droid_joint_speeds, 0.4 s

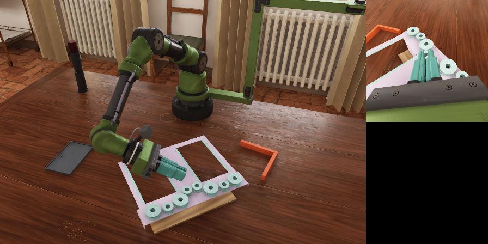R joints 11 52 7 75 22 103 12, 480 135 887, -19 88 -44, 96 27 11, 6. Camera 1028 359 1478, -76 -30 -58, -35 93 -1

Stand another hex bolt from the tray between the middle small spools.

[-0.10, 0.30, 0.05, -0.30, -0.03, 0.21, 0.18, 0.96]
